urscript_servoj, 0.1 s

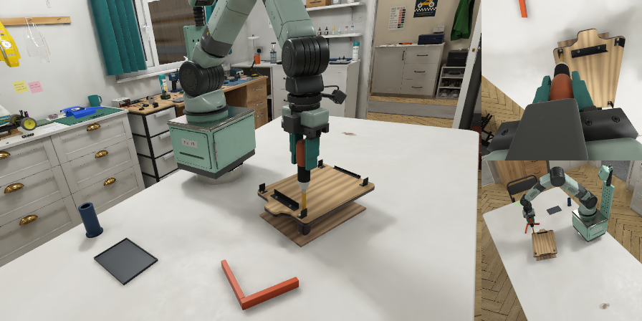R joints 1 37 -28 101 23 47 70, 457 -207 234, 0 0 -100, -94 34 0, 34. Camera 717 -763 517, -57 71 -41, 80 59 -8
servoj([0.0152, 0.6484, -0.4890, 1.7681, 0.3994, 0.8256, 1.2265])
rq_move(163)

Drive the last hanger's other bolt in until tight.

servoj([0.0137, 0.6553, -0.4871, 1.7747, 0.4017, 0.8084, 1.2259])
rq_move(190)
